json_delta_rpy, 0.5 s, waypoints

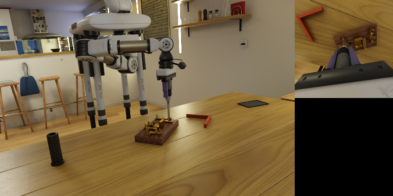R 646 0 174, -1 0 -100, 50 -86 0, 31. Base. Camera 1426 -564 399, -84 49 -24, 52 85 -7

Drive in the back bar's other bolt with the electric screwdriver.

{"arm": {"position": {"x": -16.7, "y": -9.1, "z": 19.8}, "rotation": {"roll": 0.1, "pitch": 0.0, "yaw": 0.0}, "grip": 0.00}, "base": {"forward": 0.0, "left": 0.1, "turn_left": 0.0}}
